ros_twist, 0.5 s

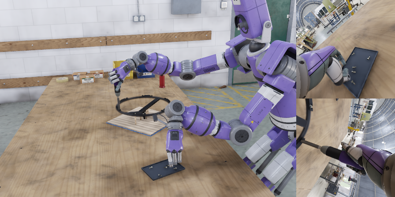R 793 -227 256, 90 -16 -40, 16 99 -4, 0, tips 66 96 79, 21 39 86, 5 32 75, -11 26 59. L 556 246 22, 0 0 -100, -20 -98 0, 4, tips 17 -33 106, 18 -61 108, 6 -44 74, -10 -41 66. Base. Camera 765 1236 646, -12 -94 -32, -99 14 -4

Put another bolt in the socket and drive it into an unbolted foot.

right_twist: {linear: {x: 0.001, y: 0.001, z: -0.002}, angular: {x: 0.00, y: 0.00, z: 0.00}}
right_gripper: {position: 0.000}
right_thumb: {thumb_x: 0.000, thumb_y: 0.000, thumb_z: 0.000}
right_index: {index_x: 0.000, index_y: 0.000, index_z: 0.000}
right_middle: {middle_x: 0.000, middle_y: 0.000, middle_z: 0.000}
right_ring: {ring_x: 0.000, ring_y: 0.000, ring_z: 0.000}
left_twist: {linear: {x: 0.000, y: 0.000, z: 0.000}, angular: {x: 0.00, y: 0.00, z: 0.00}}
left_gripper: {position: 0.004}
left_thumb: {thumb_x: 0.000, thumb_y: 0.000, thumb_z: 0.000}
left_index: {index_x: 0.000, index_y: 0.000, index_z: 0.000}
left_middle: {middle_x: 0.000, middle_y: 0.000, middle_z: 0.000}
left_ring: {ring_x: 0.000, ring_y: 0.000, ring_z: 0.000}
cmd_vel: {linear: {x: 0.000, y: 0.000}, angular: {z: 0.000}}
